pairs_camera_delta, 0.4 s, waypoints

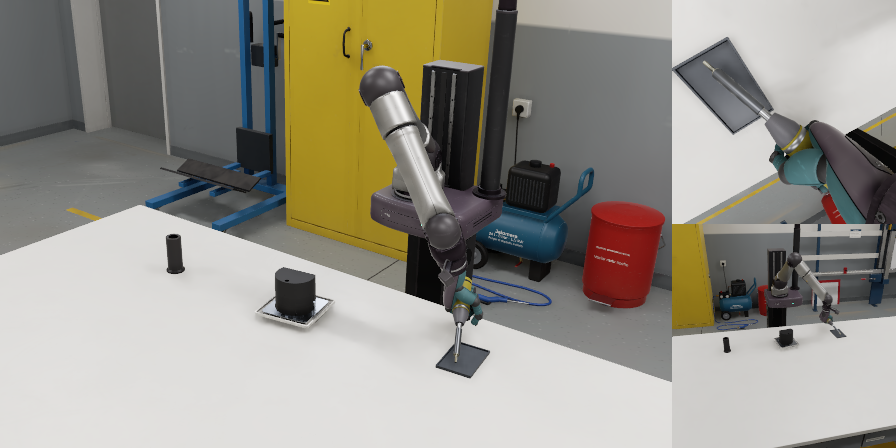R 330 204 1692, 82 53 21, -55 62 56, 0, tips 35 62 104, 20 35 73, 6 36 75, -9 28 70, -20 27 69. Base. Camera 880, 1 -92 -38

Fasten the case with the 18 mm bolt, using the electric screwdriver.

position x=+0 y=-4 z=+1 rotation rx=+0.0 ry=-0.2 rz=+0.3 thumb thumb_x=-1 thumb_y=+11 thumb_z=-6 index index_x=+1 index_y=+10 index_z=-19 middle middle_x=+0 middle_y=+7 middle_z=-24 ring ring_x=-2 ring_y=+11 ring_z=-20 little little_x=-3 little_y=+13 little_z=-23 | base forward=+0 left=+0 turn_left=+0.0
